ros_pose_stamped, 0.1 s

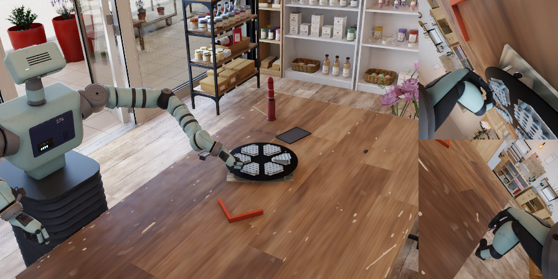R 451 -319 151, 0 1 -100, 98 18 0, 18, tips 14 18 91, 14 60 92, 5 36 62. L 641 494 60, 33 81 -49, -87 46 17, 0, tips 15 -35 90, 16 -45 91, 6 -37 57. Base. Camera 1495 -749 1007, -56 68 -48, 79 60 -7
right_pose: {position: {x: 0.4514, y: -0.3186, z: 0.1510}, orientation: {x: -0.640, y: -0.769, z: -0.004, w: 0.002}}
right_gripper: {position: 0.0179}
right_thumb: {thumb_x: 0.0138, thumb_y: 0.0179, thumb_z: 0.0907}
right_index: {index_x: 0.0141, index_y: 0.0603, index_z: 0.0918}
right_middle: {middle_x: 0.0054, middle_y: 0.0365, middle_z: 0.0624}
left_pose: {position: {x: 0.6413, y: 0.4938, z: 0.0605}, orientation: {x: -0.409, y: 0.759, z: 0.321, w: 0.393}}
left_gripper: {position: 0.0000}
left_thumb: {thumb_x: 0.0147, thumb_y: -0.0347, thumb_z: 0.0897}
left_index: {index_x: 0.0158, index_y: -0.0450, index_z: 0.0911}
left_middle: {middle_x: 0.0056, middle_y: -0.0368, middle_z: 0.0571}
base: {forward: 0.0000, left: 0.0000, turn_left: 0.000}

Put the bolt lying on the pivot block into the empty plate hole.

right_pose: {position: {x: 0.4514, y: -0.3189, z: 0.1509}, orientation: {x: -0.640, y: -0.768, z: -0.004, w: 0.002}}
right_gripper: {position: 0.0182}
right_thumb: {thumb_x: 0.0135, thumb_y: 0.0176, thumb_z: 0.0905}
right_index: {index_x: 0.0142, index_y: 0.0604, index_z: 0.0917}
right_middle: {middle_x: 0.0054, middle_y: 0.0365, middle_z: 0.0625}
left_pose: {position: {x: 0.6417, y: 0.4941, z: 0.0513}, orientation: {x: -0.409, y: 0.759, z: 0.321, w: 0.393}}
left_thumb: {thumb_x: 0.0150, thumb_y: -0.0360, thumb_z: 0.0889}
left_index: {index_x: 0.0157, index_y: -0.0436, index_z: 0.0902}
left_middle: {middle_x: 0.0055, middle_y: -0.0369, middle_z: 0.0569}
base: {forward: 0.0000, left: -0.0001, turn_left: 0.000}
